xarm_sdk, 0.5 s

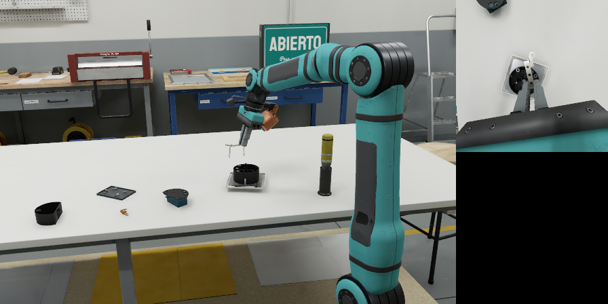R 620 229 158, 3 27 -96, 96 25 10, 9. Camera -814 509 607, 94 -15 -32, -16 -99 -2
arm.set_servo_cartesian([620.4, 228.5, 158.1, 174.2, -14.7, 105.8])
arm.set_gripper_position(73)

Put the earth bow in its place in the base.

arm.set_servo_cartesian([601.2, 206.6, 155.1, 178.4, -15.0, 82.3])
arm.set_gripper_position(4)
